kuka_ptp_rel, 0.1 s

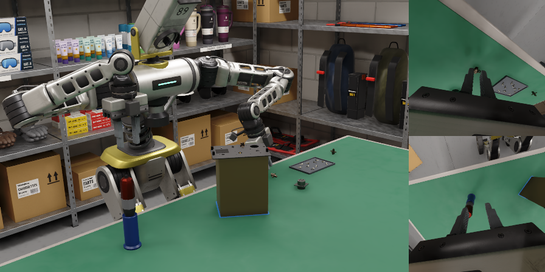R joints 93 72 -66 122 -74 112 -127, 332 -300 1032, 0 0 -100, 0 100 0, 38. L joints 71 63 -97 136 -127 92 -86, 320 261 806, 18 25 -95, -32 93 19, 15. Torso joints 360. Base. Camera 1397 -947 1420, -73 62 -30, 66 75 -4

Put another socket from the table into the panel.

; hold
